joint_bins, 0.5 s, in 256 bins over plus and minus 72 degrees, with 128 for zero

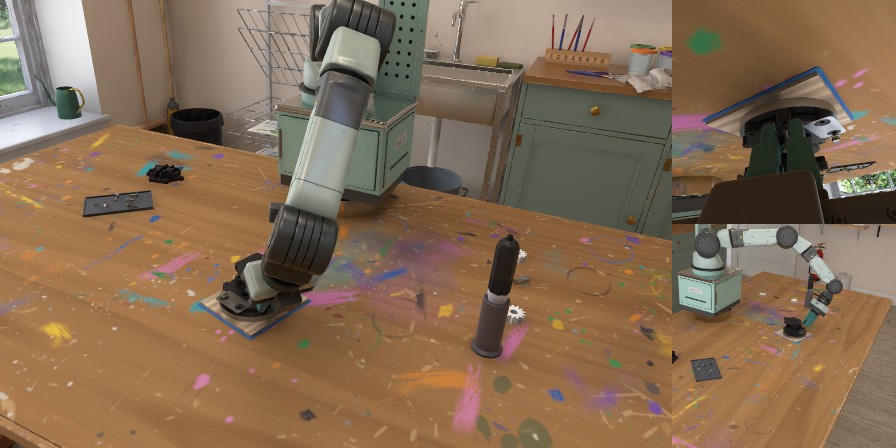R joints -31 77 -19 61 0 76 -31, 488 90 50, -37 -48 -80, 79 -61 0, 11. Camera 1057 463 545, -80 -37 -47, -43 90 3

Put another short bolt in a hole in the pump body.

128 129 128 127 128 128 128 0
